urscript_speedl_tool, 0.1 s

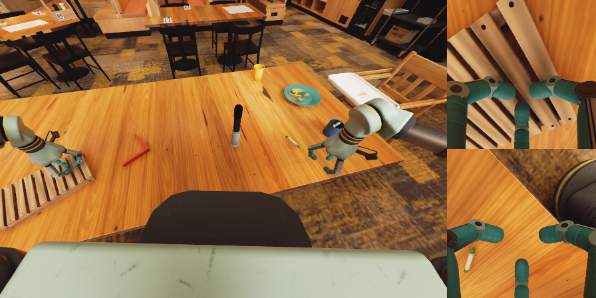R 388 506 300, -1 100 0, -88 -1 -47, 46, tips 0 -31 133, 27 16 133, -26 16 132. L -645 560 306, 0 100 0, 72 0 69, 19, tips 0 19 132, 15 -8 132, -15 -8 132. Base. Camera 599, 0 81 59, 100 0 0

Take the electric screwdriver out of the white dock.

speedl(in_tool([0.000, 0.000, 0.000, 0.00, 0.00, 0.00]), a=5) # right
rq_move(172) # right
set_thumb([0.000, 0.000, 0.000]) # right
set_index([0.000, 0.000, 0.000]) # right
set_middle([0.000, 0.000, 0.000]) # right
speedl(in_tool([0.000, 0.000, 0.000, 0.00, 0.00, 0.00]), a=5) # left
rq_move(217) # left
set_thumb([0.000, 0.000, 0.000]) # left
set_index([0.000, 0.000, 0.000]) # left
set_middle([0.000, 0.000, 0.000]) # left
set_base([0.000, 0.000, 0.00])
